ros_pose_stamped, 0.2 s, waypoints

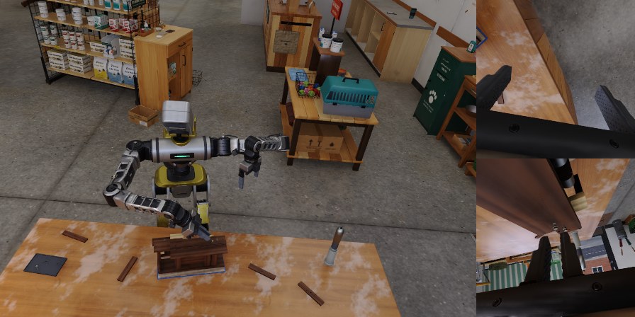R 531 75 200, 14 70 -70, -98 22 2, 14. L 299 302 300, 0 1 -100, -65 76 1, 110. Base. Camera 1526 -77 1346, -79 20 -58, 20 98 8
right_pose: {position: {x: 0.5311, y: 0.0751, z: 0.2001}, orientation: {x: -0.572, y: 0.722, z: 0.251, w: 0.297}}
right_gripper: {position: 0.0138}
left_pose: {position: {x: 0.2993, y: 0.3016, z: 0.2998}, orientation: {x: 0.345, y: -0.939, z: -0.004, w: 0.000}}
left_gripper: {position: 0.1100}
base: {forward: 0.0000, left: 0.0000, turn_left: 0.000}

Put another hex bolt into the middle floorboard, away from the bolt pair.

right_pose: {position: {x: 0.5270, y: 0.0532, z: 0.2044}, orientation: {x: -0.615, y: 0.696, z: 0.225, w: 0.293}}
left_pose: {position: {x: 0.2993, y: 0.3015, z: 0.2999}, orientation: {x: 0.345, y: -0.939, z: -0.004, w: 0.000}}
